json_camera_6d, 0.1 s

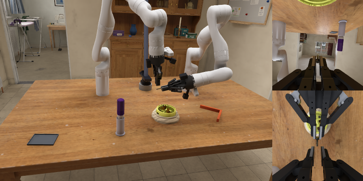R 112 -53 1016, 8 87 49, 12 48 -87, 15. L 160 -14 1043, -97 23 5, 7 47 -88, 8. Camera 578, 4 -92 -39
{"right": {"position": [0.112, -0.053, 1.016], "rotation": [0.990, -0.128, 0.064, 0.118, 0.477, -0.871], "gripper": 0.015}, "left": {"position": [0.160, -0.014, 1.043], "rotation": [0.228, 0.853, 0.470, 0.068, 0.468, -0.881], "gripper": 0.008}}

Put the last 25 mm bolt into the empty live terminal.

{"right": {"position": [0.089, -0.065, 0.991], "rotation": [0.996, -0.085, 0.007, 0.047, 0.475, -0.879], "gripper": 0.023}, "left": {"position": [0.163, -0.009, 1.043], "rotation": [0.368, 0.865, 0.342, -0.045, 0.384, -0.922], "gripper": 0.000}}
